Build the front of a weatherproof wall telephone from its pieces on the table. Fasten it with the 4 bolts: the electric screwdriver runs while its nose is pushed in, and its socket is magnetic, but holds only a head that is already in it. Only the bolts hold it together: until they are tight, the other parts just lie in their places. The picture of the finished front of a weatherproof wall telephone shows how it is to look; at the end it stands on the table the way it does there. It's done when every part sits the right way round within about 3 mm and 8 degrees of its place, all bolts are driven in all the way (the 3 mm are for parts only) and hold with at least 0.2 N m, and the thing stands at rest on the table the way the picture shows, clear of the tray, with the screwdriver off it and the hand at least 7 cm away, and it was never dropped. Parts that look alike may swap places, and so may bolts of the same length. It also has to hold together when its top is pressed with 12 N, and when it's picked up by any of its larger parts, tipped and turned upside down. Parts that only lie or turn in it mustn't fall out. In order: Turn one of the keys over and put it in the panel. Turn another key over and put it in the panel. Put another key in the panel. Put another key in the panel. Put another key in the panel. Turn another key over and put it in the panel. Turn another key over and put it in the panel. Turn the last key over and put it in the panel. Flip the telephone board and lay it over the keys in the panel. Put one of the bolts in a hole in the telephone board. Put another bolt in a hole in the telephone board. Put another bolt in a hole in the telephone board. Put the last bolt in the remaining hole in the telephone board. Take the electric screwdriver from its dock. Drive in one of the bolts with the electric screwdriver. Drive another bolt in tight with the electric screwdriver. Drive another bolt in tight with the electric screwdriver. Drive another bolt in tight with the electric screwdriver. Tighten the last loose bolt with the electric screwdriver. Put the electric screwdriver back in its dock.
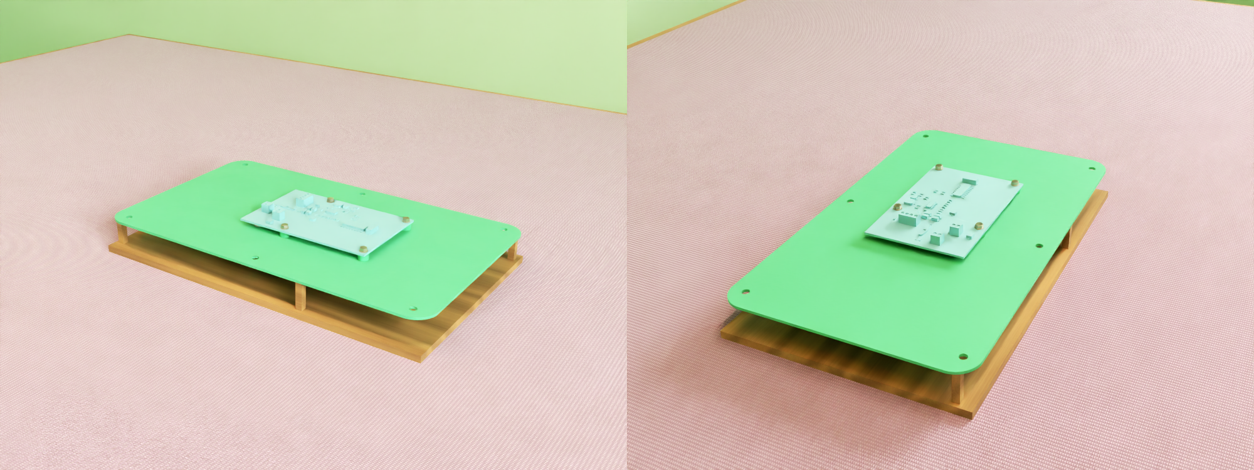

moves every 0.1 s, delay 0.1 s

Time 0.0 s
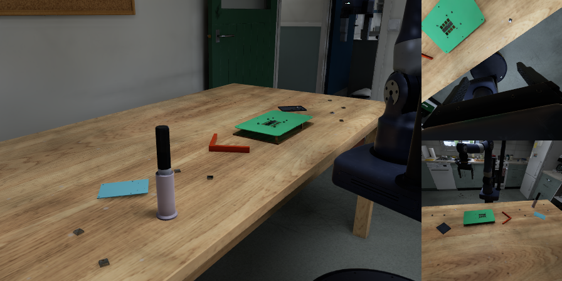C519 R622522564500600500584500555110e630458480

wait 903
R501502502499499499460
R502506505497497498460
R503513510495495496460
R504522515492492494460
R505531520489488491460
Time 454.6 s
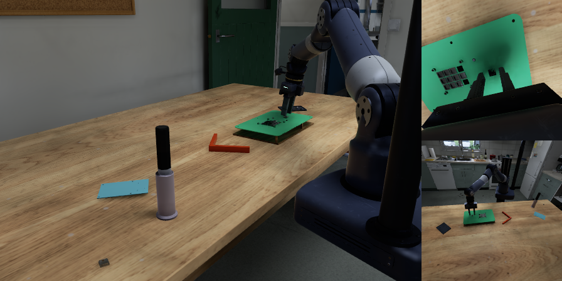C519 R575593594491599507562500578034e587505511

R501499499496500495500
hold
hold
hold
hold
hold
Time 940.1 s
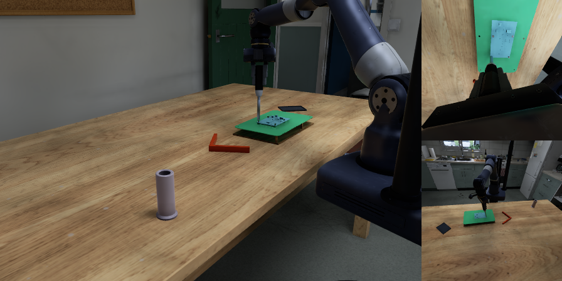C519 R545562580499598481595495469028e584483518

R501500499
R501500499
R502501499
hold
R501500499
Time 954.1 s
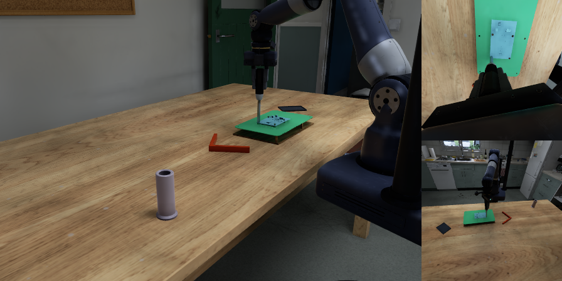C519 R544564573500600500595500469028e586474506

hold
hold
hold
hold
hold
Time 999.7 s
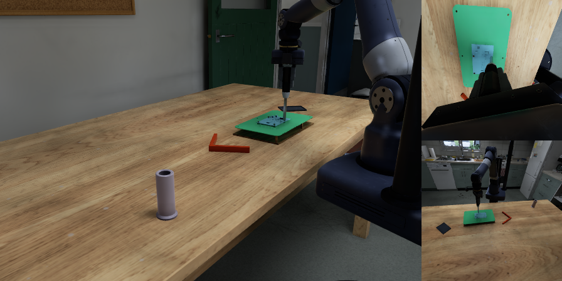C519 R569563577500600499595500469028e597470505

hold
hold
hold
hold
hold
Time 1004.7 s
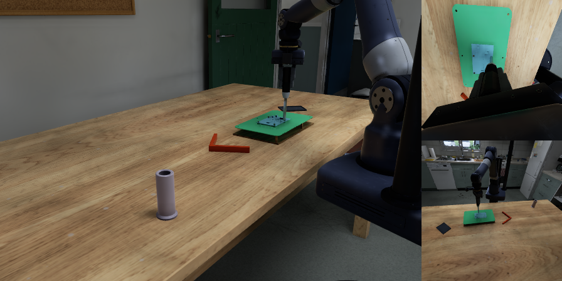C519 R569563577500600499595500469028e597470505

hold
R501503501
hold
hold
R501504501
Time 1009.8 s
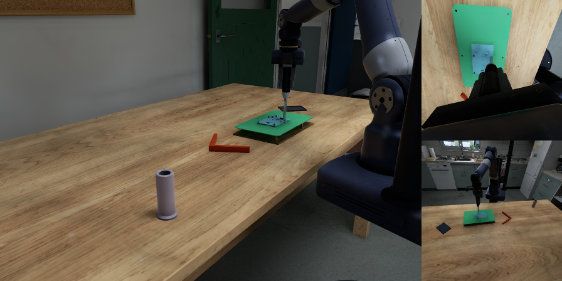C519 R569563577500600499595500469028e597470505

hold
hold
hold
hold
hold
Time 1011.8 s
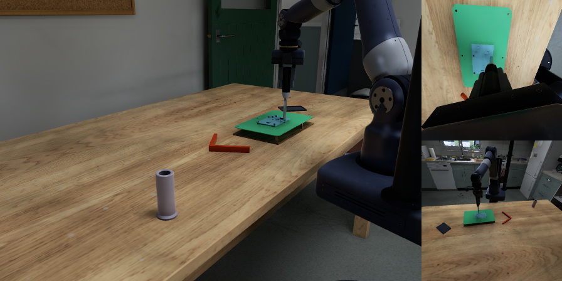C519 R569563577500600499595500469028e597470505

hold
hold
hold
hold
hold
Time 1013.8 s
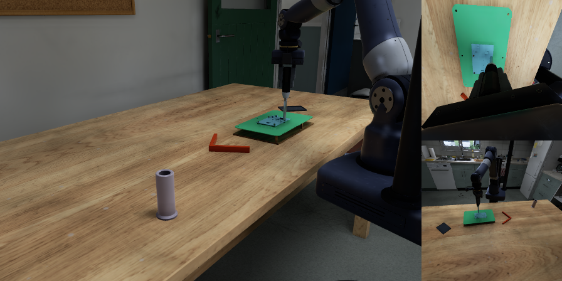C519 R569563577500600499595500469028e597470505

hold
hold
hold
hold
hold
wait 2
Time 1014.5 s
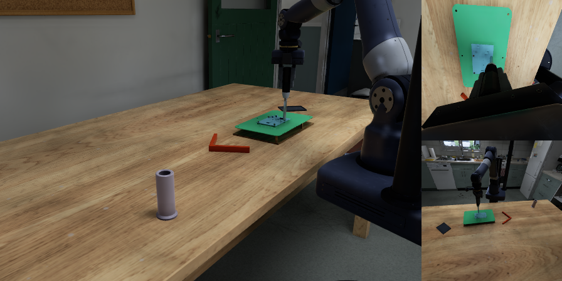C519 R569563577500600499595500469028e597470505

hold
hold
hold
hold
hold
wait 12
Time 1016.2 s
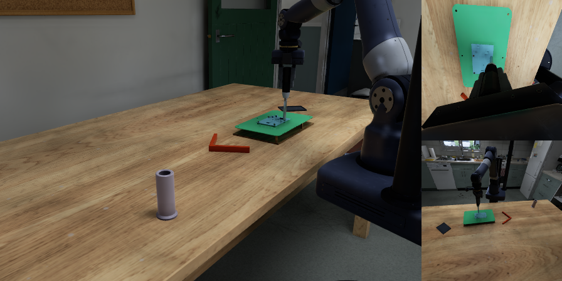C519 R569563577500600499595500469028e597470505

hold
hold
hold
hold
hold
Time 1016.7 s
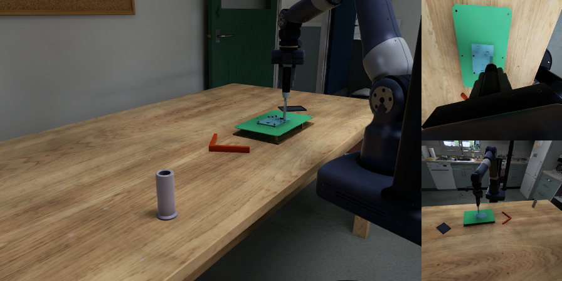C519 R569563577500600499595500469028e597470505

hold
hold
hold
hold
hold
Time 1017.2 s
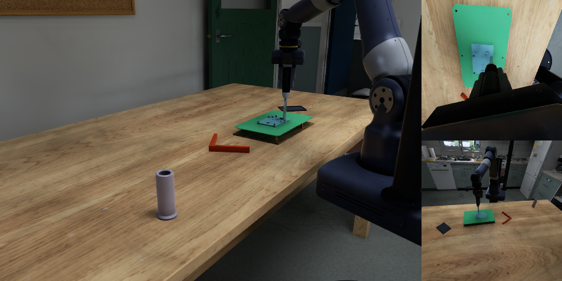C519 R569563577500600499595500469028e597470505

hold
hold
hold
hold
hold
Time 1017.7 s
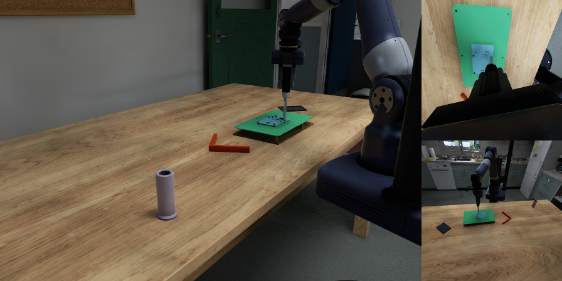C519 R569563577500600499595500469028e597470505

hold
hold
hold
hold
hold
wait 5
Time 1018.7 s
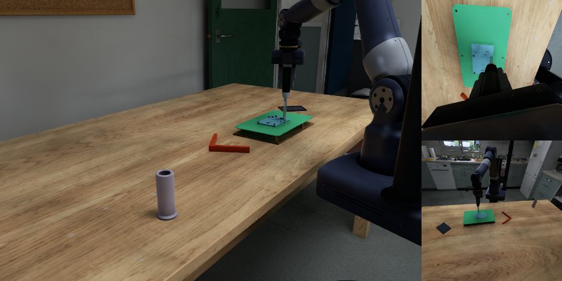C519 R569563577500600499595500469028e597470505

hold
hold
hold
hold
hold
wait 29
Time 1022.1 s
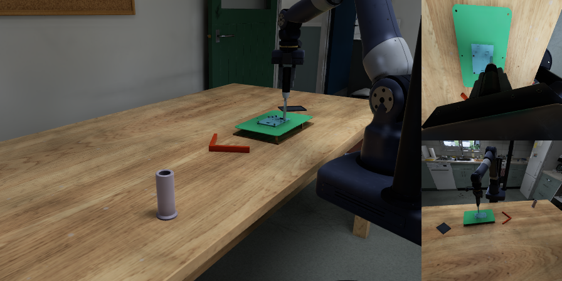C519 R569563577500600499595500469028e597470505

hold
hold
hold
hold
hold
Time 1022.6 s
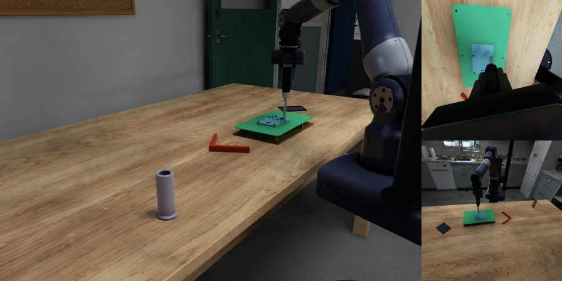C519 R569563577500600499595500469028e597470505

hold
hold
hold
hold
hold
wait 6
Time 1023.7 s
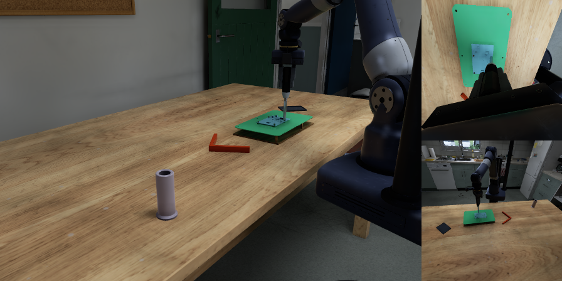C519 R569563577500600499595500469028e597470505

hold
hold
hold
hold
hold
hold
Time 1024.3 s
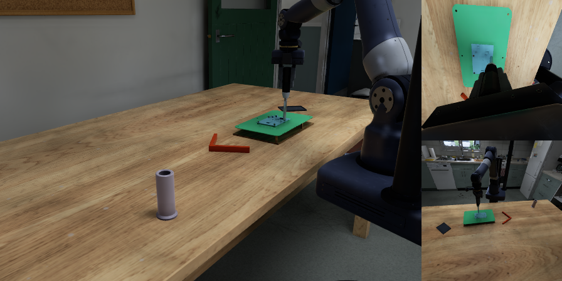C519 R569563577500600499595500469028e597470505

hold
hold
hold
hold
hold
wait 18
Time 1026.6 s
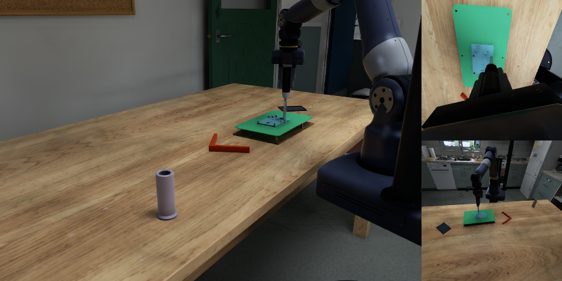C519 R569563577500600499595500469028e597470505

hold
hold
hold
hold
hold
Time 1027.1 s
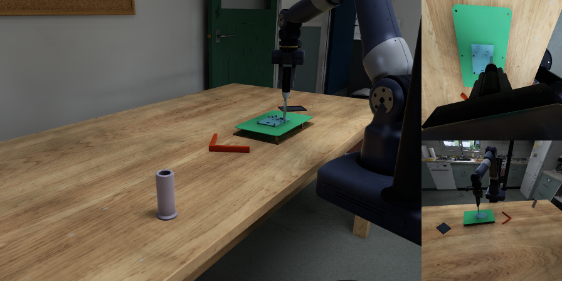C519 R569563577500600499595500469028e597470505

hold
hold
hold
hold
hold
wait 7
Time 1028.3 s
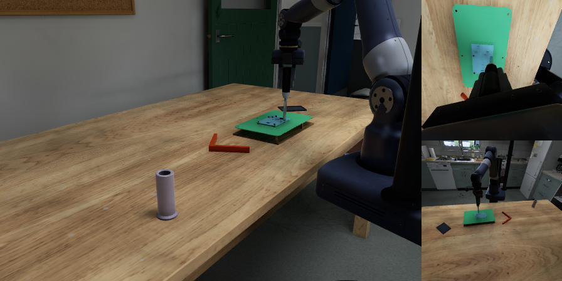C519 R569563577500600499595500469028e597470505

hold
hold
hold
hold
hold
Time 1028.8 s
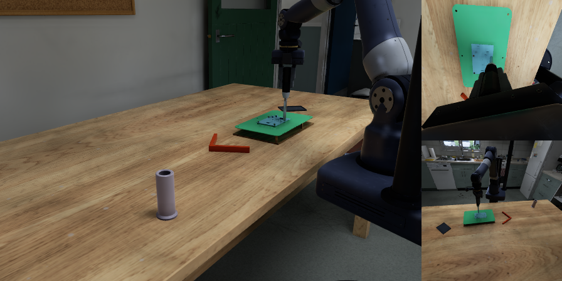C519 R569563577500600499595500469028e597470505

hold
hold
hold
hold
hold
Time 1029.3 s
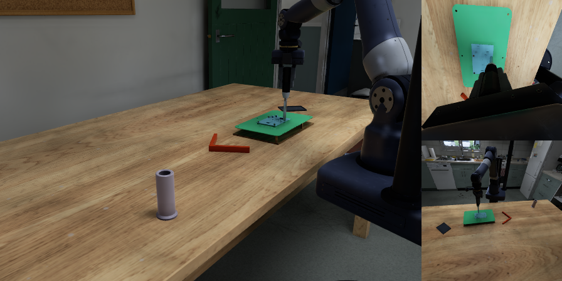C519 R569563577500600499595500469028e597470505

hold
hold
hold
hold
hold
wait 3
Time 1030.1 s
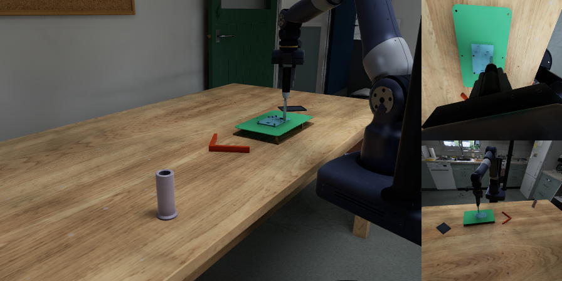C519 R569563577500600499595500469028e597470505

hold
hold
hold
hold
hold
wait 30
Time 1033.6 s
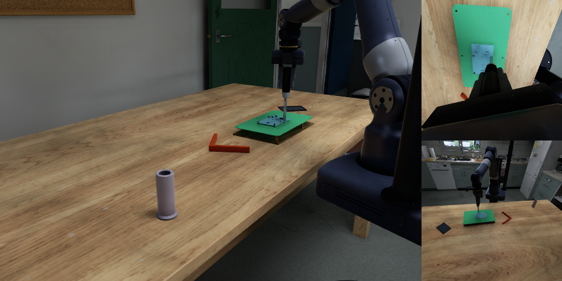C519 R569563577500600499595500469028e597470505

hold
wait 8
R501502501
R501501501
R501500501
R501499501
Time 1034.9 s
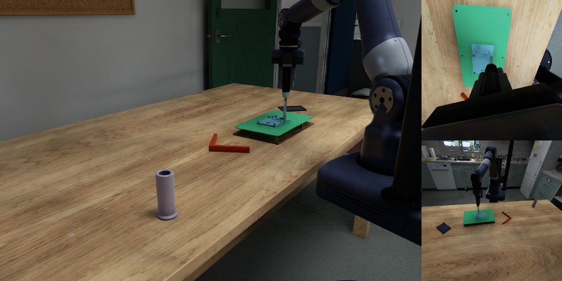C519 R569563577500600499595500469028e597470505

R500498501
R500498501
R501498501
hold
hold
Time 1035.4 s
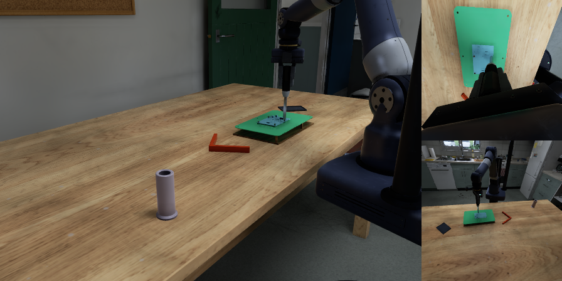C519 R570562578501600500595499469028e597470505

hold
hold
hold
hold
hold
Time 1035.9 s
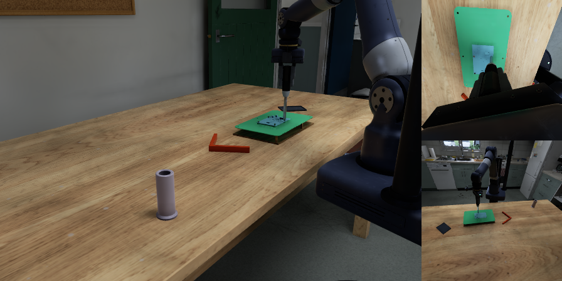C519 R570562578501600500595499469028e597470505

hold
hold
hold
hold
hold
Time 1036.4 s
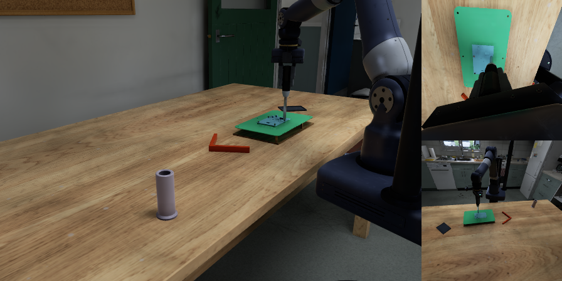C519 R570562578501600500595499469028e597470505

hold
hold
hold
hold
hold
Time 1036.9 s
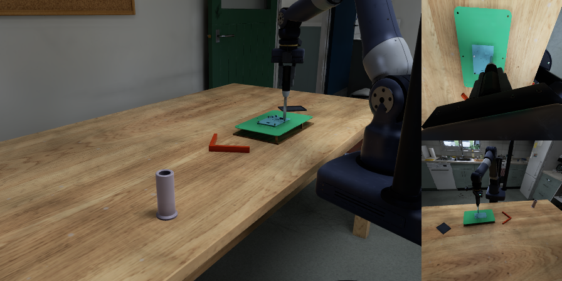C519 R570562578501600500595499469028e597470505

hold
hold
hold
hold
hold
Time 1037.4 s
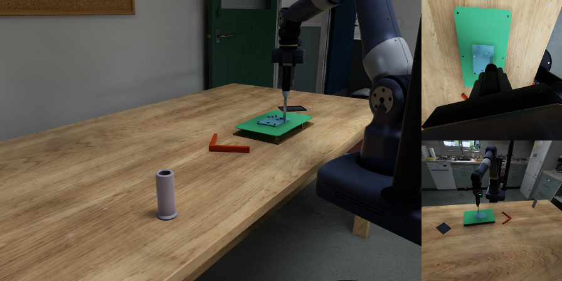C519 R570562578501600500595499469028e597470505

hold
hold
hold
hold
hold
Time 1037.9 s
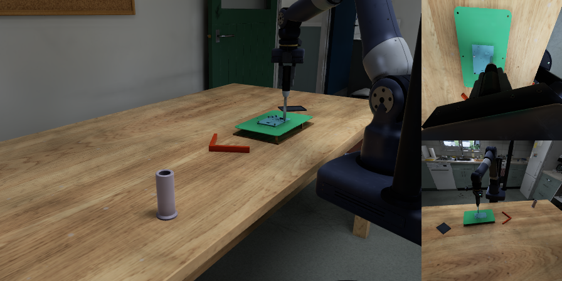C519 R570562578501600500595499469028e597470505

hold
hold
hold
hold
hold
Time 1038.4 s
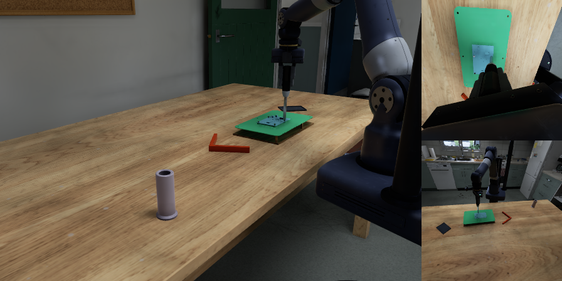C519 R570562578501600500595499469028e597470505

hold
hold
hold
hold
hold
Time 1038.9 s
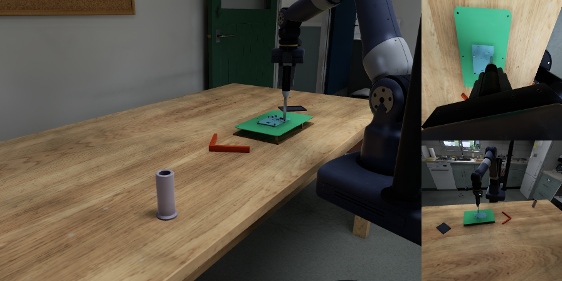C519 R570562578501600500595499469028e597470505

hold
hold
hold
hold
hold
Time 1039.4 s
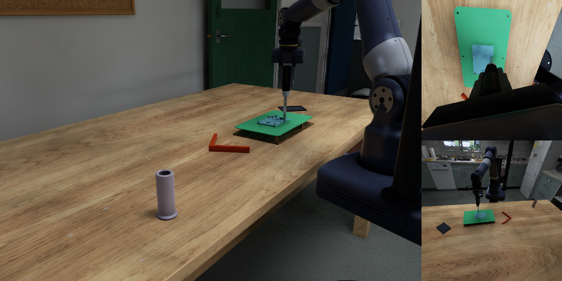C519 R570562578501600500595499469028e597470505

hold
hold
hold
hold
hold
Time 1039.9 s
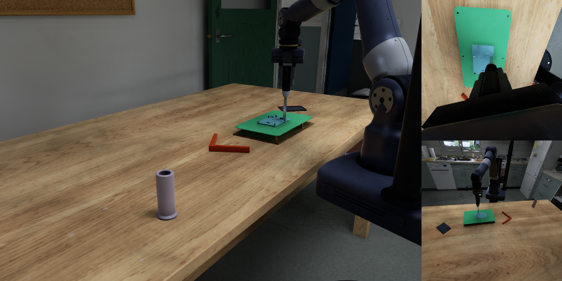C519 R570562578501600500595499469028e597470505

hold
hold
hold
hold
hold
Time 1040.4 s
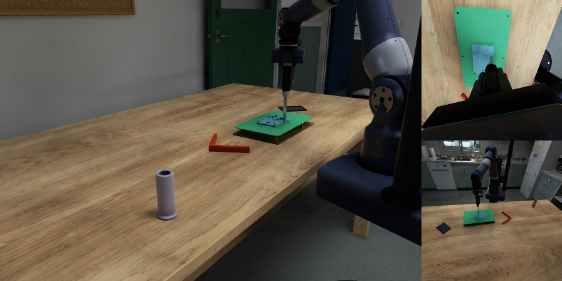C519 R570562578501600500595499469028e597470505

hold
hold
hold
hold
hold
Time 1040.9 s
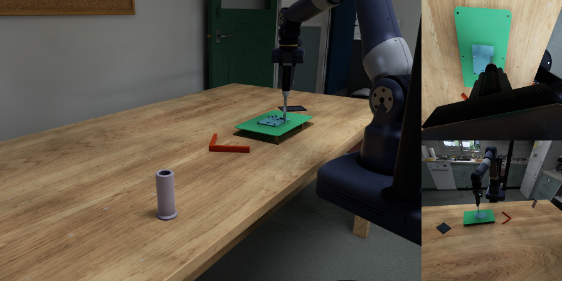C519 R570562578501600500595499469028e597470505

hold
hold
hold
hold
hold
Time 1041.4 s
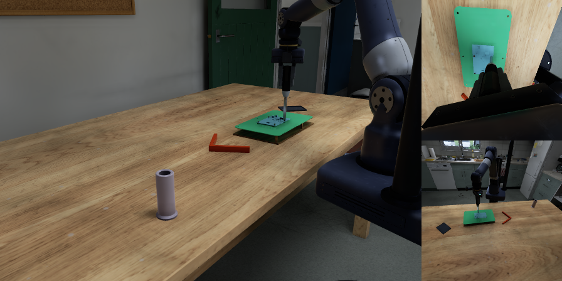C519 R570562578501600500595499469028e597470505

hold
hold
hold
hold
hold
hold
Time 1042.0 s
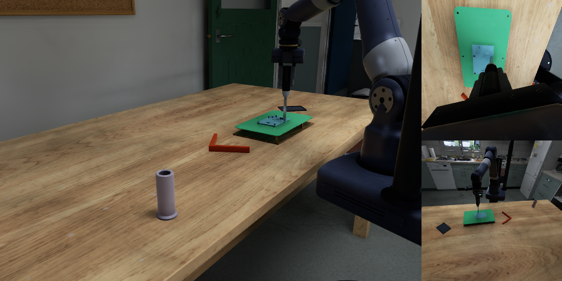C519 R570562578501600500595499469028e597470505

hold
hold
hold
hold
hold
hold
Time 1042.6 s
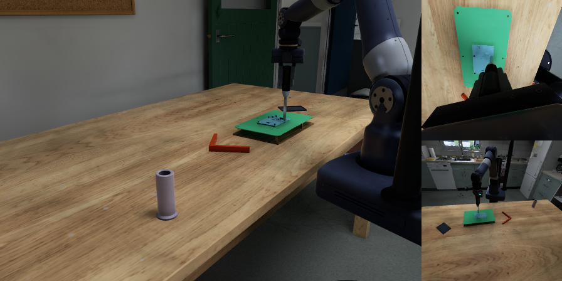C519 R570562578501600500595499469028e597470505

hold
hold
hold
hold
hold
